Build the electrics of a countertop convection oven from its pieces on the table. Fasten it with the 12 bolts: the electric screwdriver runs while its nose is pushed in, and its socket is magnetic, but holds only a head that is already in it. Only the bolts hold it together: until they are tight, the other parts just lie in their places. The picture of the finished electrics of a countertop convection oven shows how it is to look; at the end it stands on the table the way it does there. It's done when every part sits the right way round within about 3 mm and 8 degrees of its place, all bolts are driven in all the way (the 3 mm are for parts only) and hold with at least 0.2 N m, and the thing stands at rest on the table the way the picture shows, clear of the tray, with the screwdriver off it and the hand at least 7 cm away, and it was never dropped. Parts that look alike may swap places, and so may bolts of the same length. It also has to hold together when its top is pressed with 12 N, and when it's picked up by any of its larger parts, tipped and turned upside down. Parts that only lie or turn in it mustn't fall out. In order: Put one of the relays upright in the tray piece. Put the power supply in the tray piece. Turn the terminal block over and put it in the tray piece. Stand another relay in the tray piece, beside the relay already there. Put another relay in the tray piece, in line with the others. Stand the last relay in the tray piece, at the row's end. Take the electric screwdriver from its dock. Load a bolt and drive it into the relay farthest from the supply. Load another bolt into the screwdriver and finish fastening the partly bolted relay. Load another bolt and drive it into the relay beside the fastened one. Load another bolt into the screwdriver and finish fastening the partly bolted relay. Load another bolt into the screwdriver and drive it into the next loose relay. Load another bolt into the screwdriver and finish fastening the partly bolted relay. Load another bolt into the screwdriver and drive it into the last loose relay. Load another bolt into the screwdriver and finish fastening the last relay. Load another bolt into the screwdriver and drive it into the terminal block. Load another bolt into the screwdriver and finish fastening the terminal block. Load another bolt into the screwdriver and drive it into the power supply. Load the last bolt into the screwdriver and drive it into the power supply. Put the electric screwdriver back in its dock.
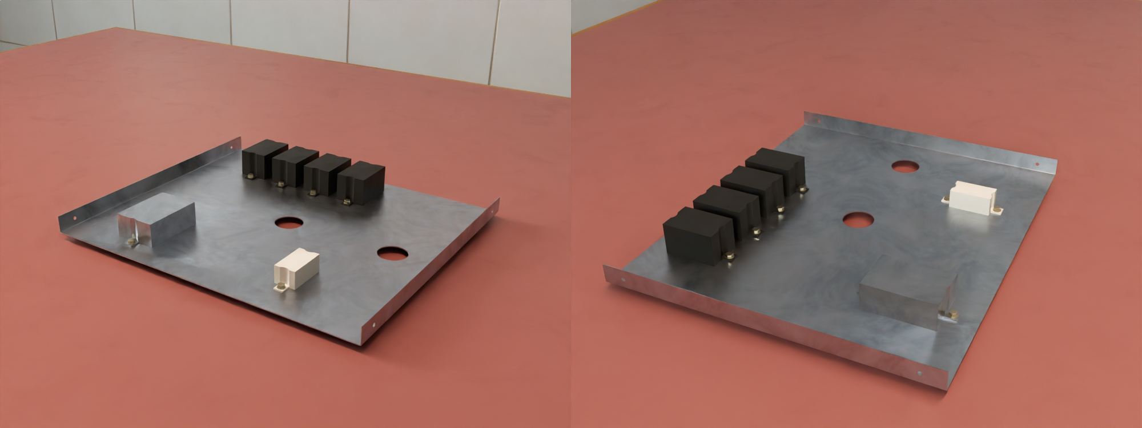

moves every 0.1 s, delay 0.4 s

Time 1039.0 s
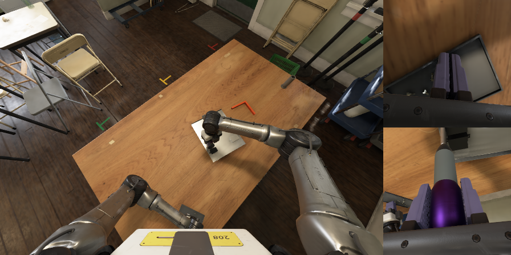C569 R528675295511596476588502547036e597616275 L490719187473595486454500589002e435655235 E500569

hold
R502505499
hold
hold
hold
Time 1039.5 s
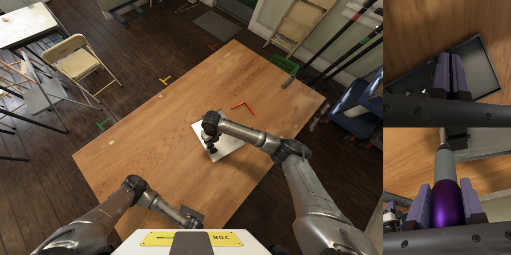C569 R528675295512596476588501548036e594627267 L490719187473595486454500589002e435655235 E500569

hold
hold
hold
hold
hold
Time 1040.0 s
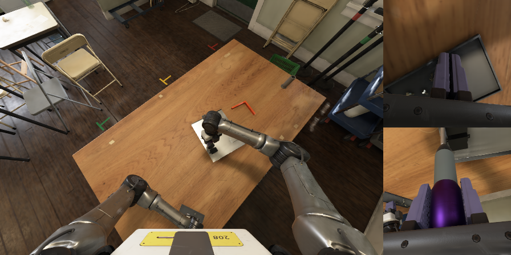C569 R528675295511596476588502548036e595627267 L490719187473595486454500589002e435655235 E500569

hold
hold
hold
hold
hold
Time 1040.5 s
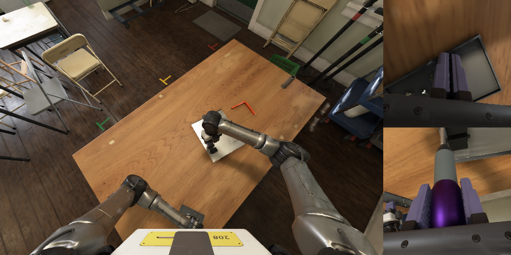C569 R528675295511596476588502548036e595627267 L490719187473595486454500589002e435655235 E500569

hold
hold
hold
hold
R501504499
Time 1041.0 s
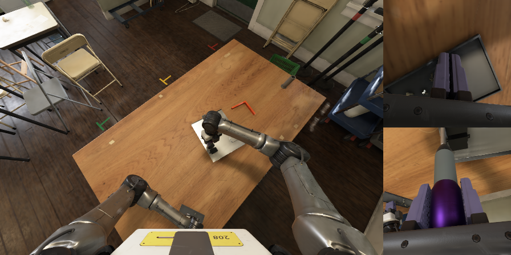C569 R528675295511596476588502548036e595627267 L490719187473595486454500589002e435655235 E500569

R501503499
R501501499
R501500499e502495503
R501499499
R500499499e503492506
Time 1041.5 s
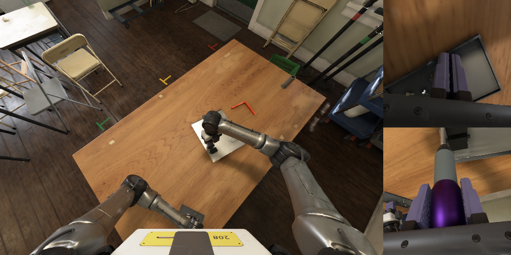C569 R528675295511596476588502548036e595627267 L490719187473595486454500589002e435655235 E500569

R500500499
hold
hold
hold
hold
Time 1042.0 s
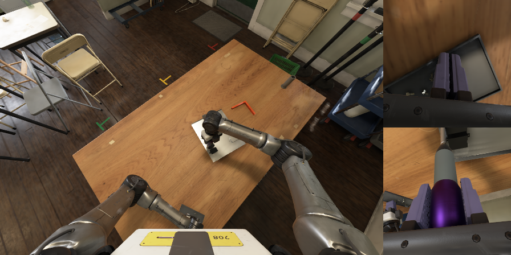C569 R528674295511596476588501547036e596625269 L490719187473595486454500589002e435655235 E500569

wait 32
R500498500
R500496500
R500494500
R500494500
R501495500
R501496500
hold
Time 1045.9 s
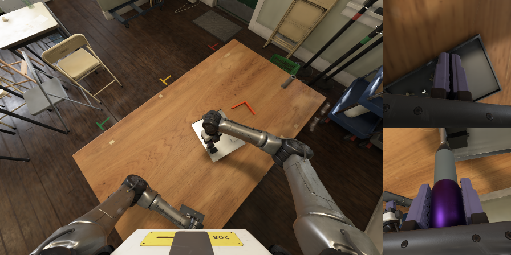C569 R528673295512596476588501547036e596624269 L490719187473595486454500589002e435655236 E500569

hold
hold
hold
hold
hold
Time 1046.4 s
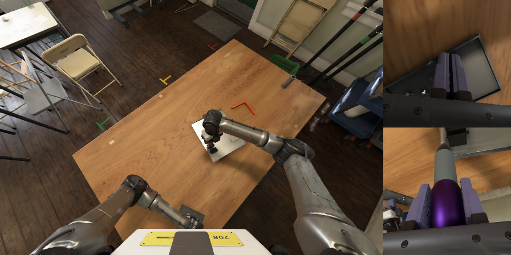C569 R529671295512596476588501547036e596624269 L490719187473595486454500589002e435655236 E500569

hold
hold
hold
hold
hold
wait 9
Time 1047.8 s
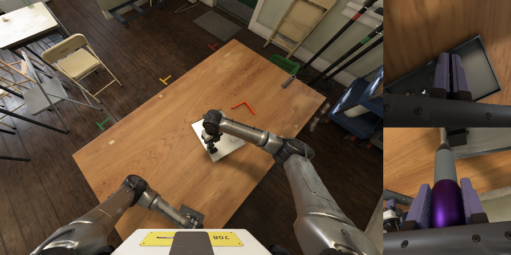C569 R529671295512596476588501547036e596624269 L490719187473595486454500589002e435655236 E500569

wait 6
R500500500
R500501501
R500502502
hold
R499500500
R499500499
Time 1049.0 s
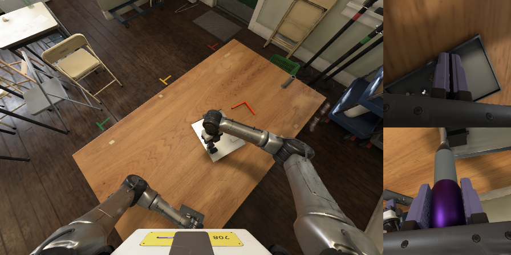C569 R529672295512596476588501547036e596624269 L490719187473595486454500589002e435655236 E500569

R500500500
hold
R501500501
hold
R500501500
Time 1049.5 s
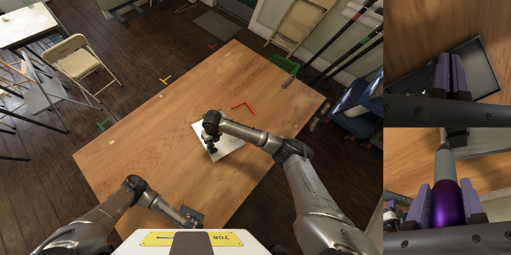C569 R528672295512596476588501547036e596624269 L490719187473595486454500589002e435655236 E500569

R500501500
R500501500
hold
hold
hold
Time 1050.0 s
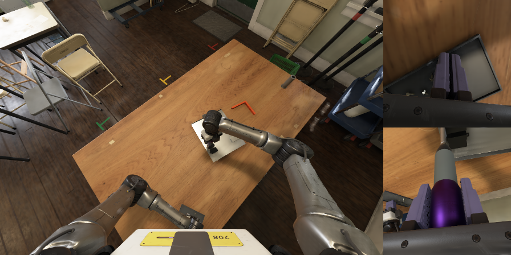C569 R529673295512596476588501547036e596624269 L490719187473595486454500589002e435655236 E500569

R500499501
hold
hold
hold
R500499500
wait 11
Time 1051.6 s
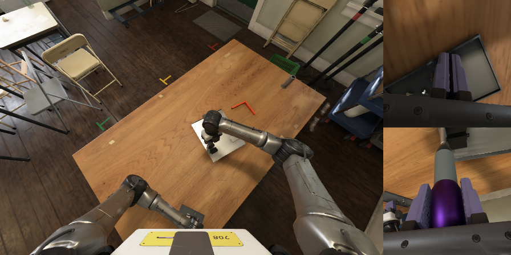C569 R529673295512596476588501547036e596624269 L490719187473595486454500589002e435655236 E500569

hold
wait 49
R500500500
R500502500
R500504500
R500504500
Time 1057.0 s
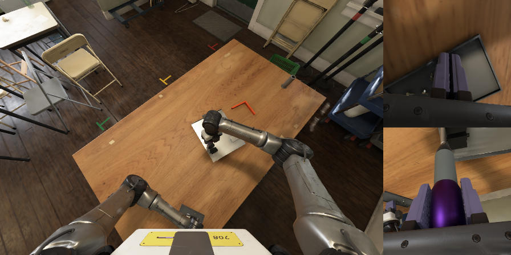C569 R529673295512596476588501547036e596624269 L490719187473595486454500589002e435655236 E500569

hold
R500503499
R501504499
hold
hold
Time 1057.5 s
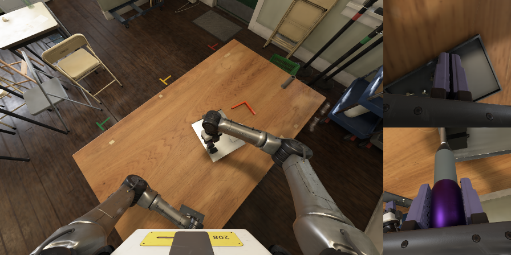C569 R528674295512596476588501548036e596625269 L490719187473595486454500589002e435655235 E500569

R500504500
hold
hold
hold
R500504499
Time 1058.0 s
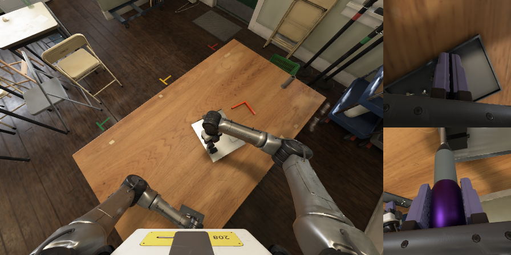C569 R528675296512596476588501548036e596625269 L490719187473595486454500589002e435655235 E500569

hold
hold
hold
R501504499
hold
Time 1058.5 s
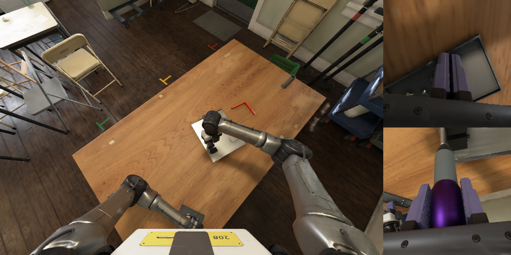C569 R528675295512596476588501548036e595625269 L490719187473595486454500589002e435655235 E500569

hold
R500504500
hold
hold
R500504499
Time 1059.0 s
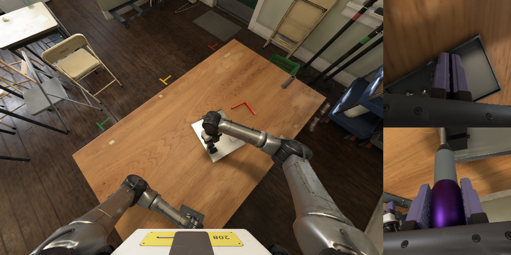C569 R529675295512596476588501548036e596625269 L490719187473595486454500589002e435655235 E500569

hold
hold
hold
R501504499
hold
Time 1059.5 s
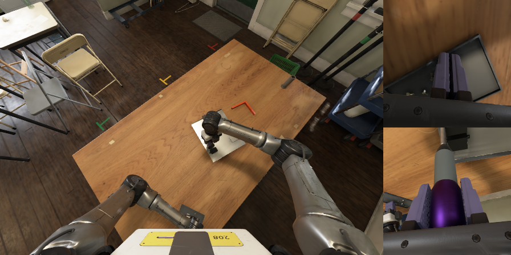C569 R528675295512596476588501548036e595625269 L490719187473595486454500589002e435655235 E500569

hold
R500504500
hold
R500504499
hold
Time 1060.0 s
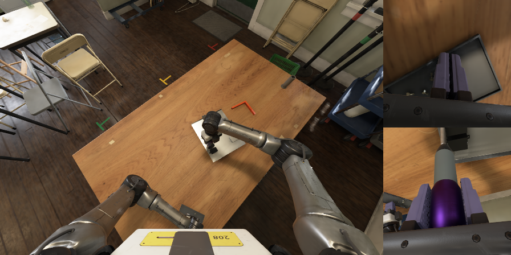C569 R529675295512596476588501548036e596625269 L490719187473595486454500589002e435655235 E500569

hold
hold
R501505500
hold
hold
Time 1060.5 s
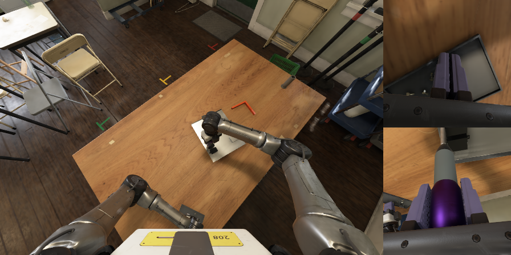C569 R528675295512596476588501548036e595625269 L490719187473595486454500589002e435655235 E500569

R500504499
hold
hold
hold
hold
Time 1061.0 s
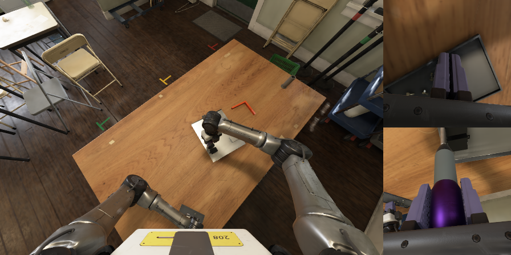C569 R529676296512596475588502548036e595625269 L490719187473595486454500589002e435655235 E500569

hold
Re487533473
hold
hold
hold
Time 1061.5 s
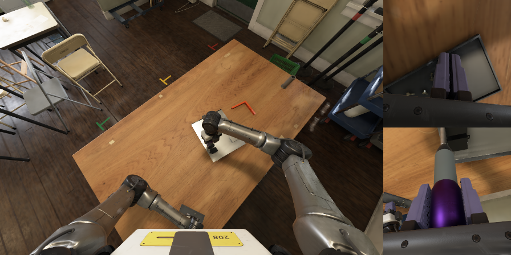C569 R528675295512596476588501548036e595625269 L490719187473595486454500589002e435655235 E500569

hold
hold
hold
hold
hold
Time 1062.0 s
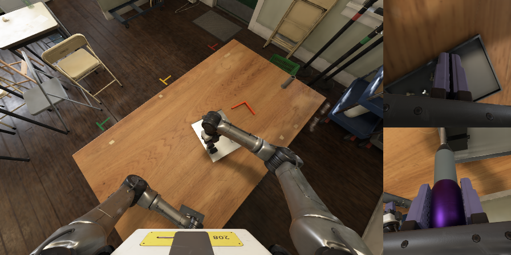C569 R528676296512596476588501548036e592633262 L490719187473595486454500589002e435655235 E500569

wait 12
R500503499e503498502
R500502499e504495504
R500500499e504493505
R500499499
R500497500e504492506
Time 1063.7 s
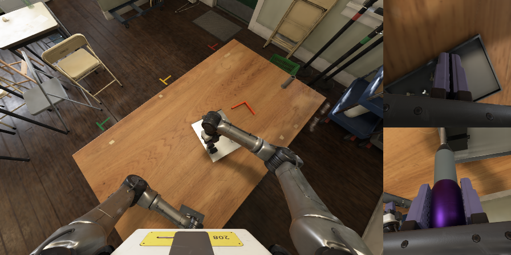C569 R528676295512596476588501548036e592633263 L490719187473595486454500589002e435655235 E500569

R500495500
R500494500e504490507
R500493500
R500495501e504491507
hold
